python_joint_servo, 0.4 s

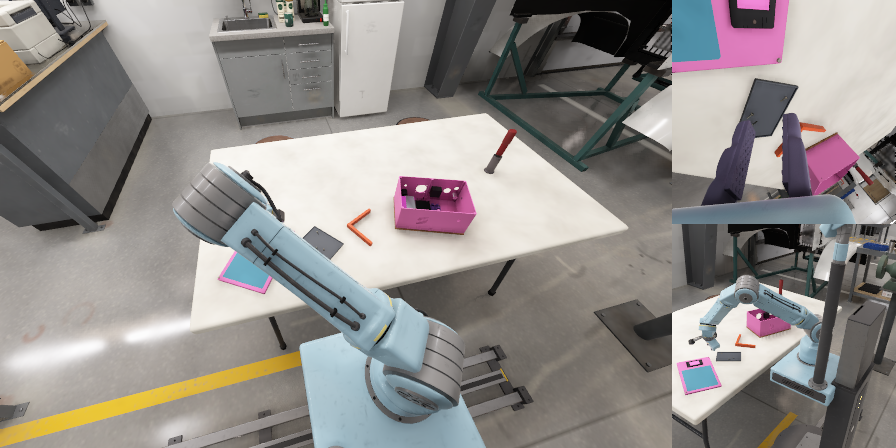R joints -51 55 -31 99 -17 28 139, 589 213 902, 36 -34 -87, 89 -15 43, 27. Torso joints 586. Base. Camera 13 165 1567, 61 -16 -78, -25 -97 0
arm.servo_j([-0.894, 0.957, -0.533, 1.719, -0.302, 0.491, 2.423])
arm.gripper.move(0.027)
torso.move(0.586)
base.move(0.000, 0.000, 0.000)

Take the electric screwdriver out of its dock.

arm.servo_j([-0.691, 0.860, -0.502, 1.781, -0.217, 0.381, 2.483])
arm.gripper.move(0.031)
